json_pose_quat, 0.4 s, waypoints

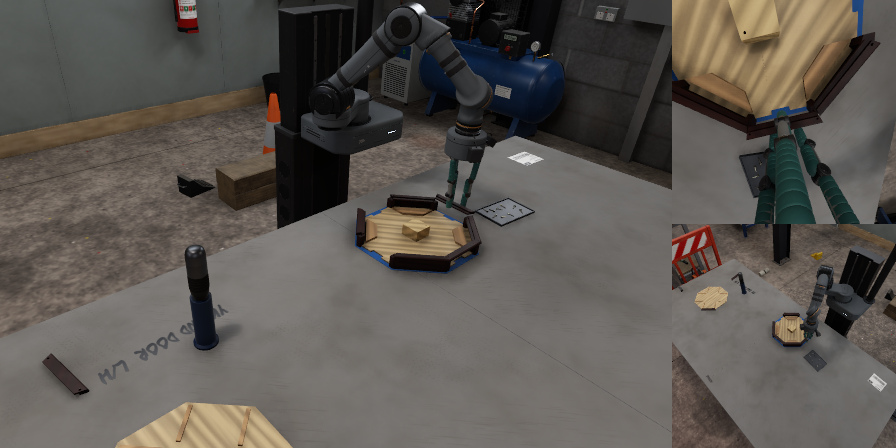R 487 23 56, 0 0 -100, -86 -50 0, 32. Base. Camera 1186 -1046 715, -63 57 -52, 65 76 4
{"arm": {"position": [0.487, 0.023, 0.056], "rotation": [0.002, 0.867, -0.499, -0.001], "gripper": 0.032}, "base": [0.000, 0.000, 0.000]}

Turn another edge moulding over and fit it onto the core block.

{"arm": {"position": [0.487, 0.020, 0.047], "rotation": [0.002, 0.869, -0.495, -0.001], "gripper": 0.023}}
